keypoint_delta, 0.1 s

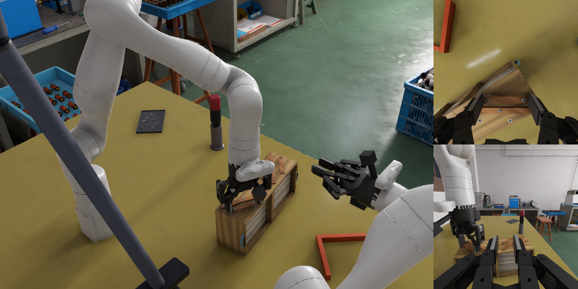R 229 700 834, -74 0 68, 68 0 74, 26. L 37 798 828, 0 100 0, -93 0 -37, 73. Camera 945, -2 60 80, 100 4 0

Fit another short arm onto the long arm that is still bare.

R500500500 L499504499506500503495500499
